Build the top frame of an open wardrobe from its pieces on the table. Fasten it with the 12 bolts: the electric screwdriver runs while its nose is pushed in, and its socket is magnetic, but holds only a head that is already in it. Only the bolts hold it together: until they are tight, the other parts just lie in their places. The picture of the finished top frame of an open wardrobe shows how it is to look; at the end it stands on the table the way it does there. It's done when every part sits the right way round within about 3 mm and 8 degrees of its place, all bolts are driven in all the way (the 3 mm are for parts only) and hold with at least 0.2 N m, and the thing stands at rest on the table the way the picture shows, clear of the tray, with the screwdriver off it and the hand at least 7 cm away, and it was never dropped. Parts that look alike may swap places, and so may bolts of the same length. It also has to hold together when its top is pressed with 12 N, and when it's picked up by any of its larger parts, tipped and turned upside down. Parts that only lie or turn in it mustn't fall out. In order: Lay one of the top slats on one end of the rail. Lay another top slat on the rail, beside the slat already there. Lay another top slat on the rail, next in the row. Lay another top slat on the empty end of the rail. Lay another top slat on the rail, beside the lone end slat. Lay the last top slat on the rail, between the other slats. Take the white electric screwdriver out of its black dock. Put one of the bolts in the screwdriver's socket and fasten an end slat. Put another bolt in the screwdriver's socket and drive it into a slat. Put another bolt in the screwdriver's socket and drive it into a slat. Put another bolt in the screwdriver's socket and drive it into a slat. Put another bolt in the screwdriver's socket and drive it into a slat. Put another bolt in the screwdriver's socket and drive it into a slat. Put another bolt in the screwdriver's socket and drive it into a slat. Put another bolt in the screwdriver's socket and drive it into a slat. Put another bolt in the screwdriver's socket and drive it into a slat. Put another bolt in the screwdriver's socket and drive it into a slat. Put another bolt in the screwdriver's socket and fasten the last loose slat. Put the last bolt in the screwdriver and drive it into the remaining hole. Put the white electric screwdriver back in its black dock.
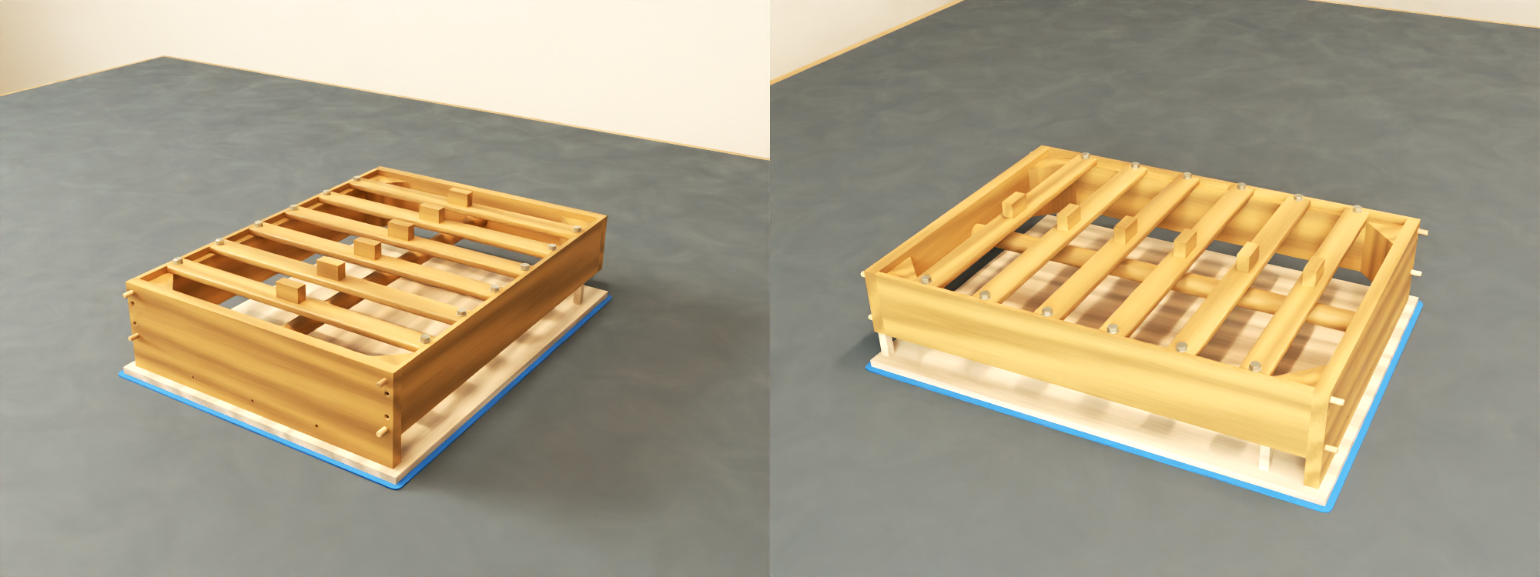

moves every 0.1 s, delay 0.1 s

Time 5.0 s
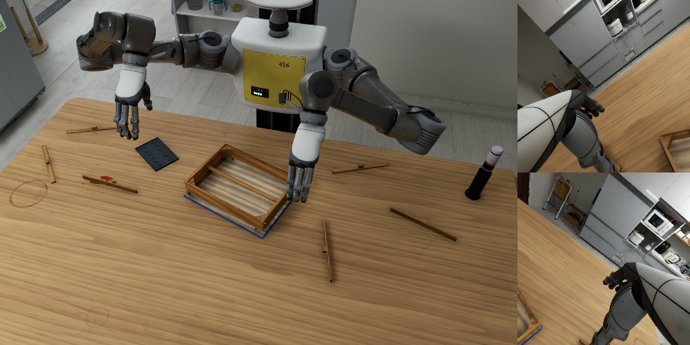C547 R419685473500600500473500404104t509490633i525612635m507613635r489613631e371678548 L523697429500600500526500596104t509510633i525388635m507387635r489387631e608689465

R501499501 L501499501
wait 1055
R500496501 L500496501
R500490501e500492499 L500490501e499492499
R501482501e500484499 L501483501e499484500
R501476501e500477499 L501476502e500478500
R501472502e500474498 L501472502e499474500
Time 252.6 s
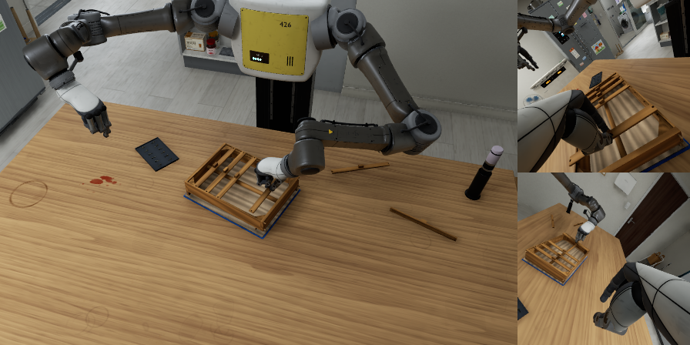C547 R389692471500600499581499441011t515532634i517570635m507547580r489544571e363667567 L507740460494600504585507448000t517458634i517440635m507451568r488453560e611698473

L501499501t503472487
Lt503472487
Lt503472488
Lt502472488
Lt502472487
Lt502472487
Lt502472487
Lt502472487
Lt502472487
Lt502472487
Lt502472487
Lt502472487
Lt502472487
Lt502472487
Lt502472488
Lt502472488
Lt502472487
Lt502472487
Lt502472487
Lt502472487
Lt502472487
Lt502472487
Lt502473487
Lt502473487
Lt502473488i506528486
Lt502472488
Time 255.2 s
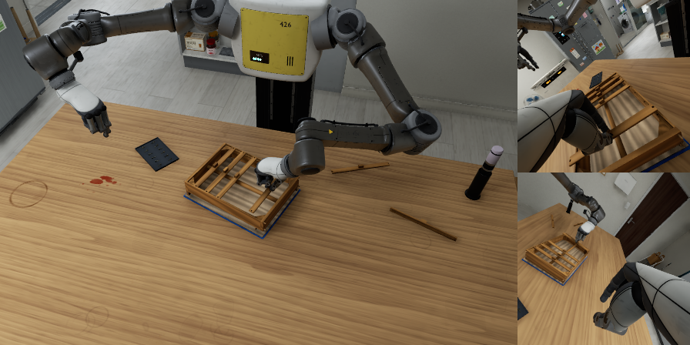C547 R389692471500600499581499441011t515532634i517570635m507547580r489544571e363667567 L507740460494600504585508448000t517458634i517441635m507451568r488453560e611699473

Lt502472488
Lt502472487
Lt502472487
Lt502472487
Lt502472487
Lt502472488
Lt502472488
Lt502472488
Lt502472487
Lt502472487
Lt502472487
Lt502472487
L501500501t502472487
L502503501501500498500t502472487
L502507501502501496500t502473487
L501507501502501496500t502473487
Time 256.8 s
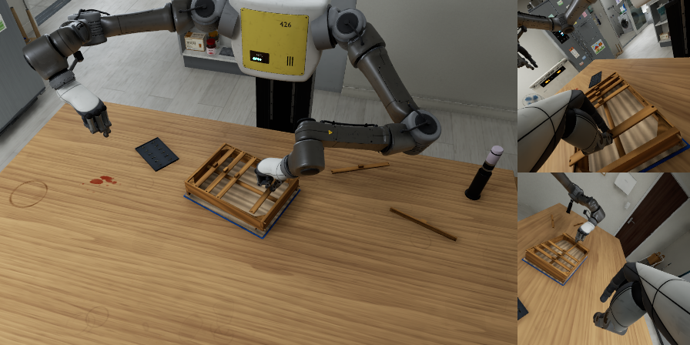C547 R389692471500600499581499441011t515532634i517570635m507547580r489544571e363667567 L507741460495600505585506448000t517458634i517440635m507451568r488453560e611699473

L500506500t502472488
Lt502472488
L500501499t502472488
L501501500498500501500t502472487
L501501501498500502500t502472487e502499500
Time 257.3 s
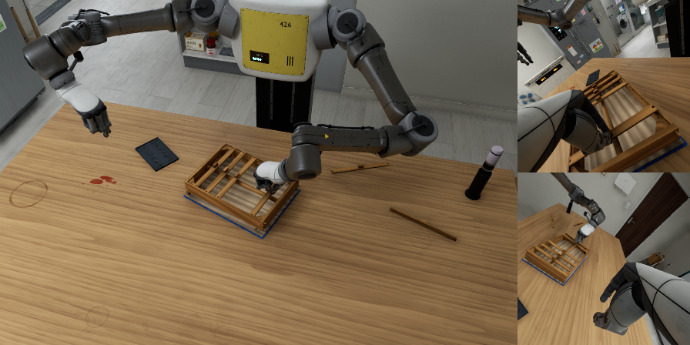C547 R389692471500600499581499441011t515532634i517570635m507547580r489544571e363667567 L507743459498600506585505448000t517458634i517441635m507451568r488453560e609699472

L502501501498500502500t502472487
L501501501498500501500t502472487
L501502501498500501500t502472487
L501502501t502472487
Lt502472487
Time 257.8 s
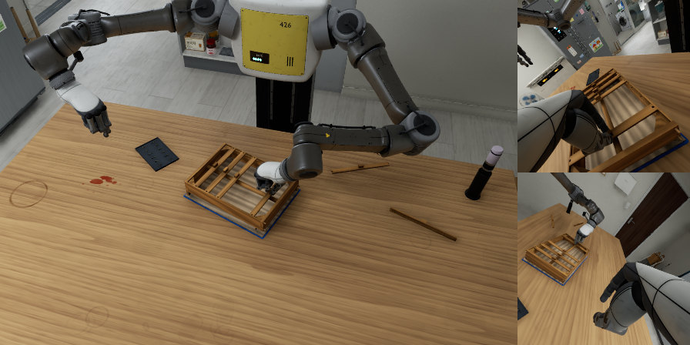C547 R389692471500600499581499441011t515532634i517570635m507547580r489544571e363667567 L507744460496600503585505448000t517458634i517440635m507451568r488453560e610699473

L501500501t502472487
Lt502473487
Lt502472487
Lt502473488
Lt502473488
Lt502472488
Lt502472488
Lt502472488
Lt502472487
Lt502472487
Lt502472487
Lt502472487
Lt502472487
Lt502473487
Lt502473487
Lt502473488
Lt502473488
Lt501473488
Lt501472488
Lt501472488
Lt501472488
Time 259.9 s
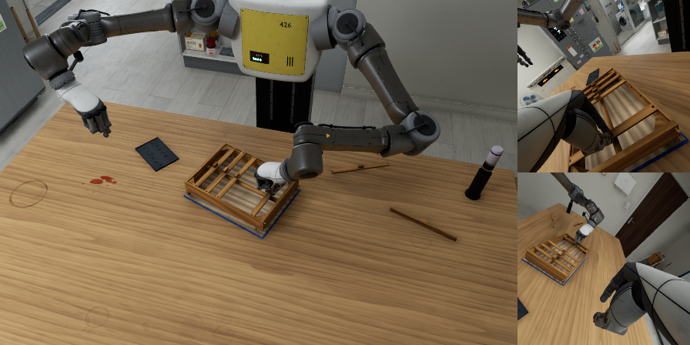C547 R389692471500600499581499441011t515532634i517570635m507547580r489544571e363667567 L507744460496600503585505448000t517458634i517441635m507451568r488453560e610699473

Lt501472487
Lt501472487
Lt501472487
Lt501472487
Lt501472487
Lt501473487
Lt501473487
Lt501473488
Lt501473488
Lt501473488
Lt501472488
Lt501472488
Lt501472488i506528486
Lt501472487
Lt501472487
Lt501472487
Lt501472487
Lt501473487
Lt501473487
Lt501473488
L501500501t501473488
L501501501t501478491i505523489
Lt500491497i502509497
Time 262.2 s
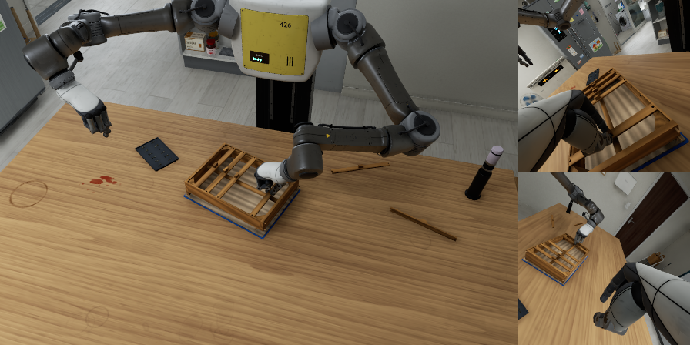C547 R389692471500600499581499441011t515532634i517570635m507547580r489544571e363667567 L507744460496600503585505448000t517458634i517441635m507451568r488453560e610699473

Lt500500499i500499500
Lt500501500
Lt500499500
Lt500499500
Lt500501500i500499500
Lt499505500i499495500m500500502r500501502
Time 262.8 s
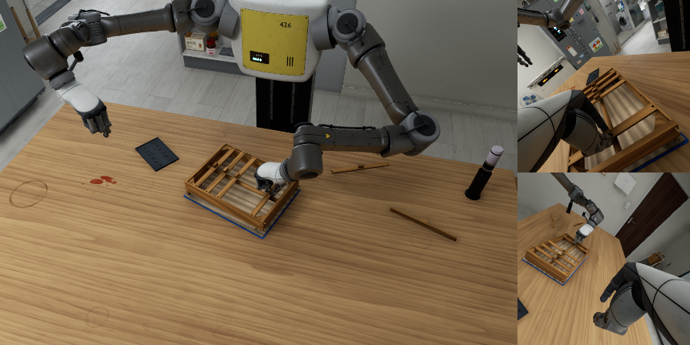C547 R389692471500600499581499441011t515532634i517570635m507547580r489544571e363667567 L507745460496600503585505448000t517460634i517439636m507451568r488453560e610700473

Lt499509500i499490500m500499504r500502505
Lm500500505r500501506
Lt499504500i499496500m500502507r501501506
Lm500501505r501501505
Li500501500r500502504
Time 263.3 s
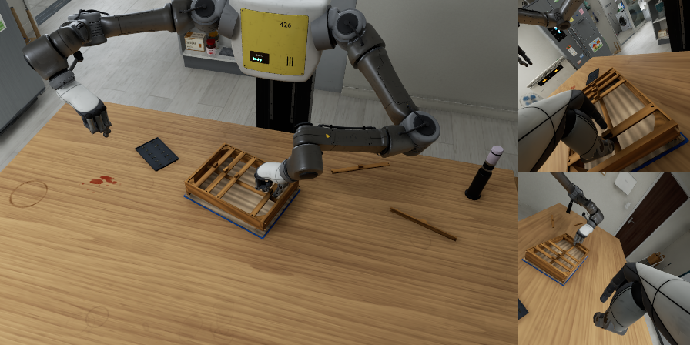C547 R389692471500600499581499441011t515532634i517570635m507547580r489544571e363667567 L507745460496600503585505448012t515469634i516429636m507453575r489455568e610700473

Lt500499500m499500502r500501503
Lm499500502
Lm500500502
Lm500500502
Lm500500502
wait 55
L503495500
L505487499
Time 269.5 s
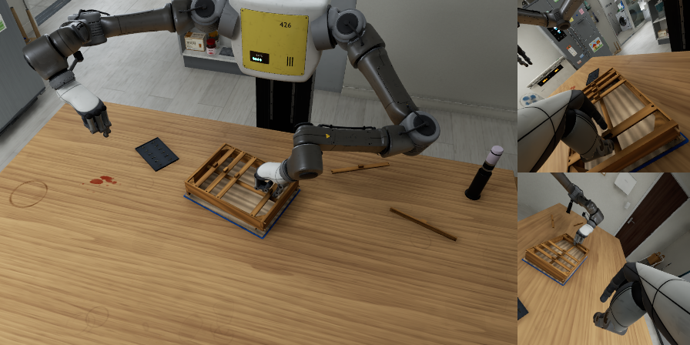C547 R389692471500600499581499441011t515532634i517570635m507547580r489544571e363667567 L507745460496600503585505448011t515468634i517430636m507453580r489456571e610700473

L514486494497504499500t500497500i500504500
L527492488492511497500t501496500i500505500
L539498483489516495500t500496500i500506500
L547501480488519493500t501496500i501506500
L550502479489520493500t501496500
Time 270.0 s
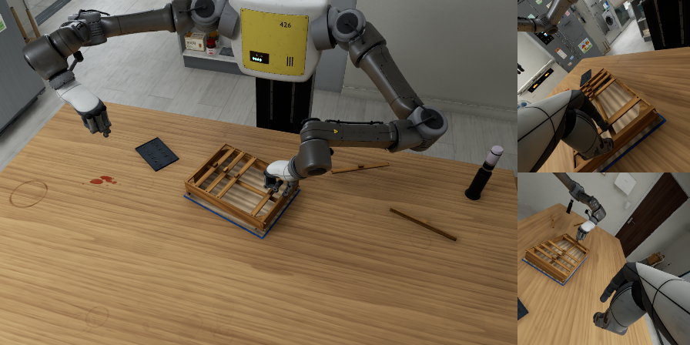C547 R389692471501600499581499441011t515532634i517570635m507547580r489544571e363667567 L517741455499600494577497437005t516465634i517435636m507453580r489456571e615694473

L551502480490521493500
L553502481491521493500t500497499i500505498
L554502482493521492500t500492497i501511496m500500497r500500498
L554502485495521492500t501486495i502515494r500500497
L554503486496521493500t501485494i503515494m500500496r500500497
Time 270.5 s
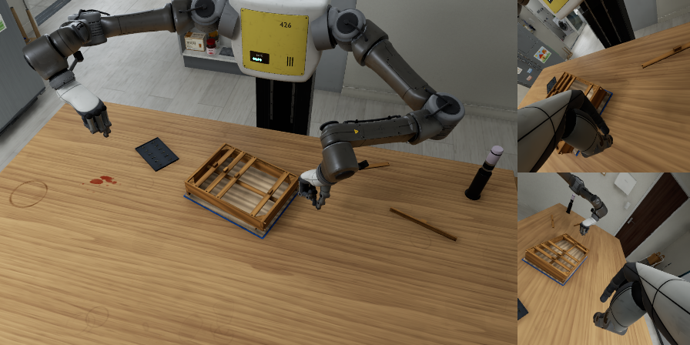C547 R390692471501600499581499441011t515532634i517570635m507547580r489544571e363667567 L543742444504597476549477416000t517458633i518444634m507453579r489456571e625686477

L555503488497521493500t501485494i503514494m500500497r500500497
L557504490499522493500t501486495m500500497r500500497
L558504492500522493500t501487496i500512495m500500497r500500497
L557505494501521494500t501489496i498510495m500500497r500500497e515487510
L557506496503520494500t499504502i497493502m500500506r500500506
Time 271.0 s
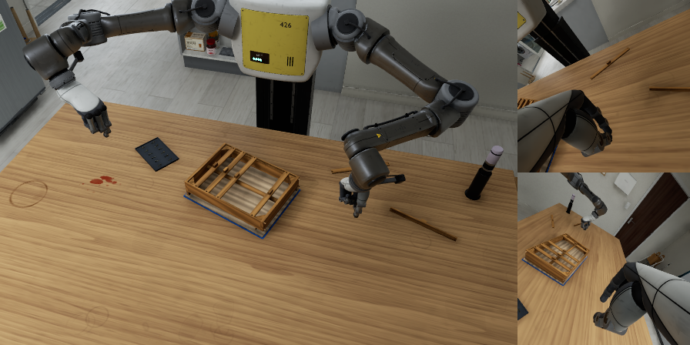C547 R390692471501600499581499441011t515532634i517570635m507547580r489544571e363667567 L571744437504595470511470405000t518456633i522446634m507453574r489456566e634679482

L557506498505520494500i498494502
L557507500506520495500
L556508503507519496500m500500502
L556508506508519496500
L555507509510519497500
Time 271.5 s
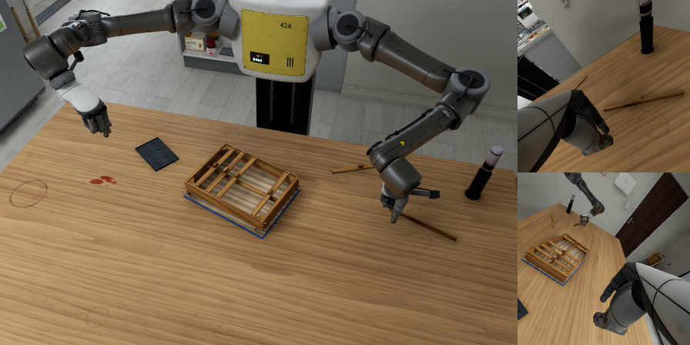C547 R390692471500600499581499441011t515532634i517570635m507547580r489544571e363667567 L600748436501597478475479406000t517460635i517439636m507453580r489456571e642674489

L554507511510517497500
L551508512511516498500
L545507512510513499500
L534505510508510499500
L522503507505506499500
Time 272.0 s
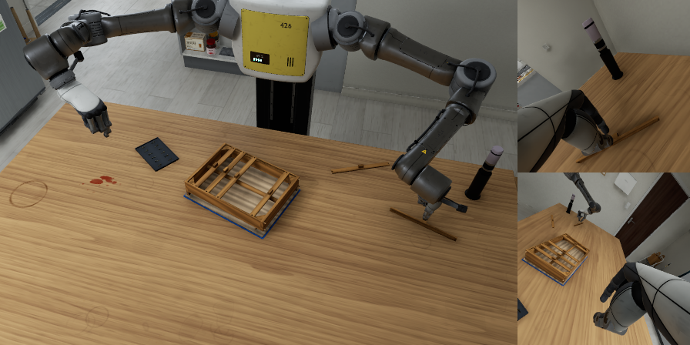C547 R390692471500600499581499441011t515532634i517570635m507547580r489544571e363667567 L626752442499600496448496415000t517460635i517439636m507453580r489456572e648672496

hold
hold
hold
L500499501
L500499501500501500500
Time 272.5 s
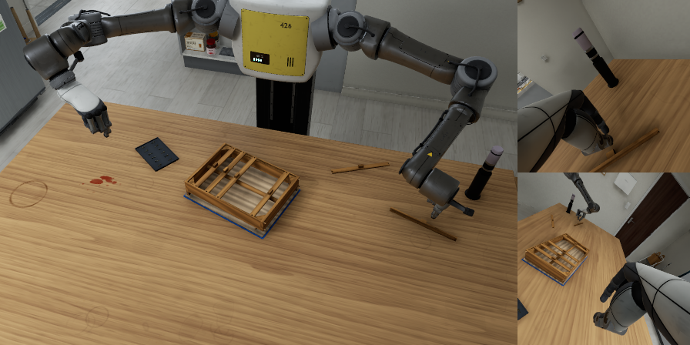C547 R390692471500600499581499441011t515532634i517570635m507547580r489544571e363667567 L632753443500600500443500418000t517460635i517439636m507453580r489456572e649671497

hold
L500499501500500500500
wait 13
L500500501
L500506501
L500513501
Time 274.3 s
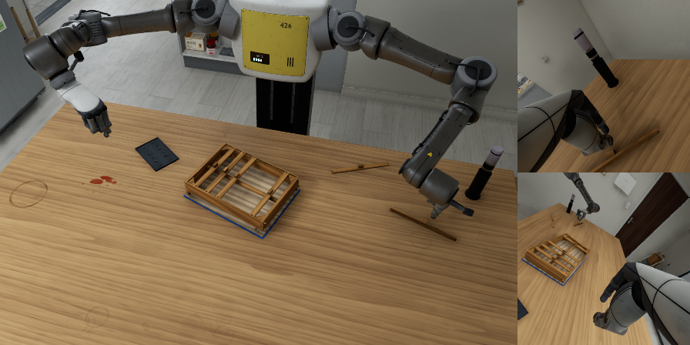C547 R390692471500600499581499441011t515532634i517570635m507547580r489544571e363667567 L632753443500600500443500418000t517460635i517439636m507453580r489456572e649671497

L499517501
L498516499
L497510497
L496504495
L496500494e493500491
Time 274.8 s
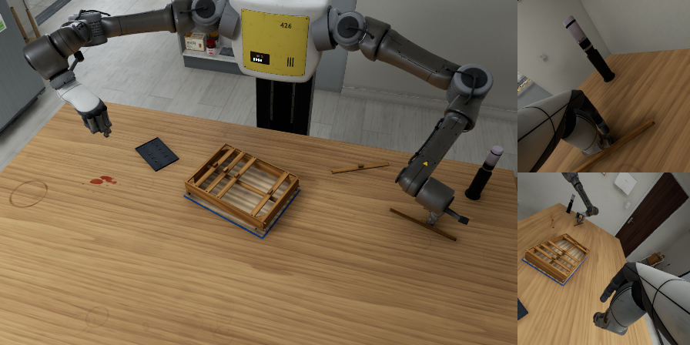C547 R390692471500600499581499441011t515532634i517570635m507547580r489544571e363667567 L631760442500600501443500418000t517460635i517439636m507453580r489456572e647676495

L496499495
L495499495e493497491
L496499496
L497494496
L498489498
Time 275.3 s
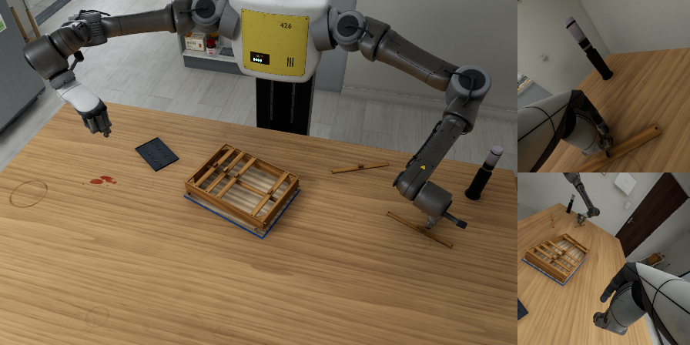C547 R390692471500600499581499441011t515532634i516570635m507547580r489544571e363667567 L629760439500600501443501418000t517460635i517439636m507453580r489456572e644675492

L493485498500499500500t500503500i500496500
L486484497500498500500t500500499i500499500e493491491
L482486495500497500500t500503500i500497500
L481489495500497500500t499505500i499495500e489493488
L487494497t499508500i499492499
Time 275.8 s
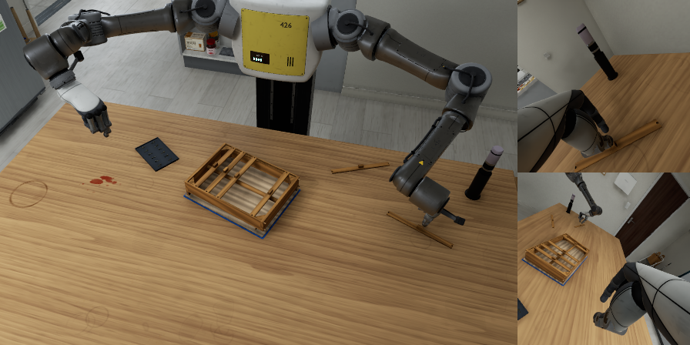C547 R390692471500600499581499441011t515532634i516570635m507547580r489544571e363667567 L623753437500600500446500416001t516462634i517437636m507453580r489456572e643672489

L495496499i499494500
hold
hold
Li500499500
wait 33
L500502502500501500500
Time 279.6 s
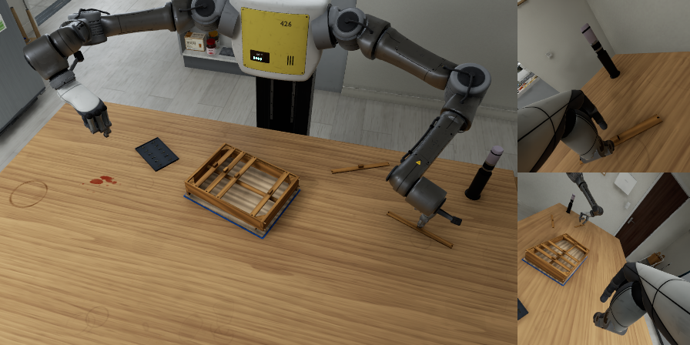C547 R390692471500600499581499441011t515532634i516570635m507547580r489544571e363666567 L620752437500600501446501416012t515469634i517430636m507453580r489456572e641671487

L500508502500503500500
L500513503499504500500
L500513502499504500500
L500511502
L500510501500501500500
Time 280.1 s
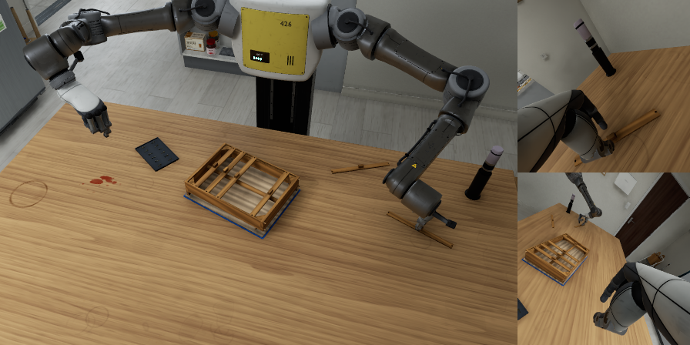C547 R390692471500600499581499441011t515532634i516570635m507547580r489544571e363666567 L620757437500600500442500419012t515469634i517430636m507453580r489456572e641673488

L500508501
L500504501
hold
hold
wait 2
Lt500497500i500503500
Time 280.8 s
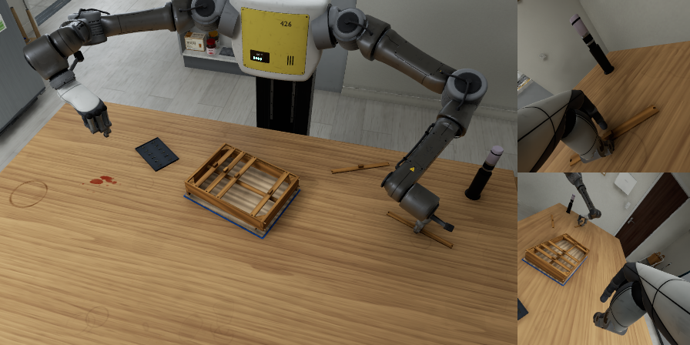C547 R390692471500600499581499441011t515532634i516570635m507547580r489544571e363666567 L620760437500600500442500419012t515469634i517430636m507453580r489456572e640675487

Lt501496500i500505500
Li500505500
Lt501496500i501506500
Li501506500
Lt501497500i501506500
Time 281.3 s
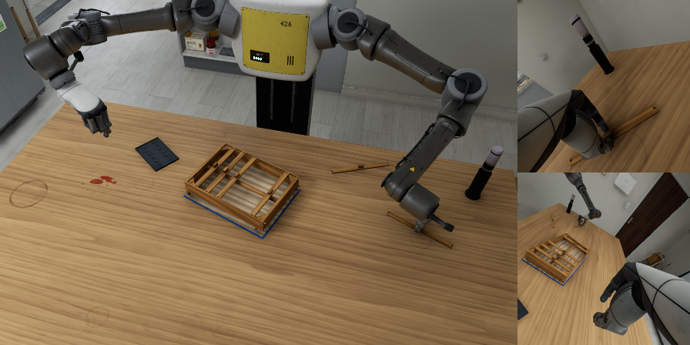C547 R390692471500600499581499441011t515532634i516570635m507547580r489544571e363666567 L620760437500600500442500419003t516464634i517436636m507453580r489456572e640675487

Lt500497501i500506500
Lt500497500i500506499
Lt500497499
Lt501486495i503515494m500500498r500500498
Lt503475489i505524488m500500496r500500497
